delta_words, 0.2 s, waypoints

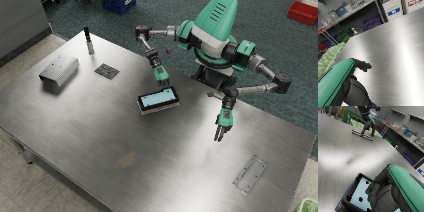R 46 1242 1175, 24 96 -13, 35 -21 -91, 0, tips 21 44 80, 18 47 124, 6 44 75, -10 40 66, -22 39 60. L 305 1240 842, -16 98 -9, 12 11 99, 96, tips 15 12 123, 24 -105 124, 6 -105 125, -10 -41 66, -21 -38 59. Base. Camera 1349, 0 77 63, 100 1 0

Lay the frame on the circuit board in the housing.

R right 0 tipaway 0t500500500i500500500m500500500r500500500l500500500 L right 13 down 3 near 29 tipaway 2 ccw 14 tipright 2t500500500i500500500m500500500r500500500l500500500 B500500500
